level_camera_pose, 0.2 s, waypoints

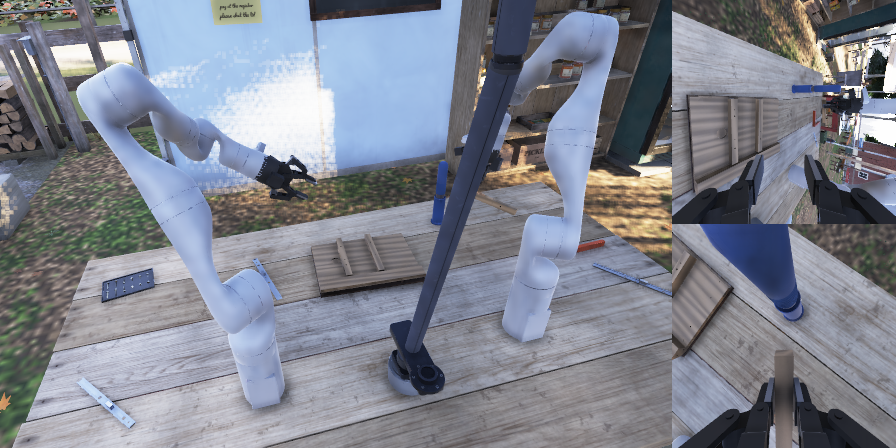R 410 669 1164, -20 98 -5, 62 17 77, 17. L -116 564 1027, 79 58 19, 57 -81 14, 44. Camera 1596, -3 56 83, 100 5 0
R602667541480598495562517577017 L471641507579558519557419514044

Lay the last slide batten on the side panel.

R594663534474596493565524572000 L481641507571568517566427516044
